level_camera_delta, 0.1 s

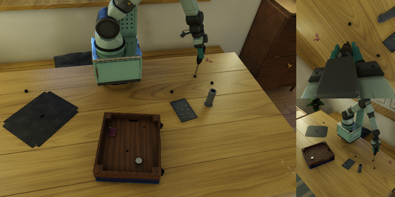R 347 795 1108, 36 93 -9, -26 1 -97, 38. Camera 973, 3 73 68, 100 -5 0

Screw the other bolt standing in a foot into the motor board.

R500499500499511501490
